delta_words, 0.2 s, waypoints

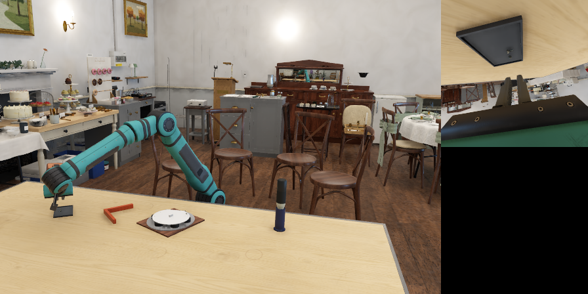R -696 608 1580, -29 61 74, -93 1 -37, 12. Base. Camera 671, 0 23 97, 100 -2 0

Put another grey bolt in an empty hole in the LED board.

R down 27 near 1 tipaway 0
